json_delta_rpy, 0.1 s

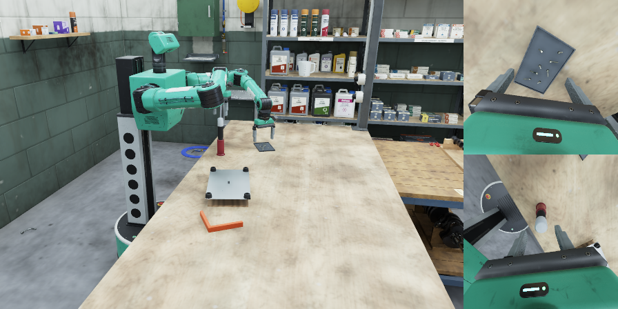R 399 -22 241, 0 0 -100, 97 -26 0, 58. L 618 156 53, 0 0 -100, -77 -63 0, 110. Base. Camera 854 -1918 720, -19 92 -35, 98 20 0

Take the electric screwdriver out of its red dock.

{"right": {"position": {"x": -0.1, "y": 0.1, "z": -1.0}}}
